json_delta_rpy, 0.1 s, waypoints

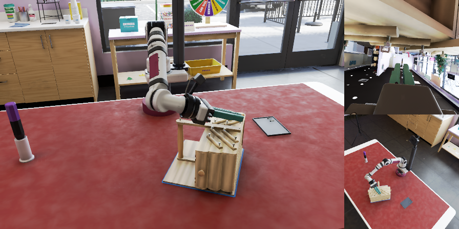R 515 160 193, -2 94 -33, -100 -3 -2, 6. Camera 1202 -152 570, -88 15 -45, 18 98 -2

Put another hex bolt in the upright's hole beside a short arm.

{"arm": {"position": {"x": 0.0, "y": -0.1, "z": -8.0}, "rotation": {"roll": -0.5, "pitch": 0.2, "yaw": 0.0}, "grip": 0.00}}
